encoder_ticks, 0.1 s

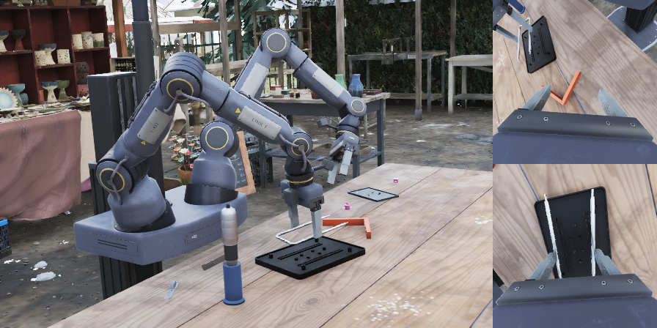R joints -14 48 15 92 -31 50 -23, 476 8 81, 1 13 -99, 94 -34 -4, 78. L joints 29 21 -11 99 20 69 -2, 385 346 132, 5 -60 -80, -71 54 -45, 94. Torso joints 455. Base. Camera 1277 -1310 583, -58 79 -21, 81 58 -6
1887,2600,2221,3092,1699,2620,1787,78,2377,2291,1927,3180,2276,2830,2021,94,455,0,0,2048

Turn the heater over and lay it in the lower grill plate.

1925,2575,2249,3110,1775,2582,1833,61,2415,2325,1964,3179,2380,2911,1972,94,455,0,0,2048
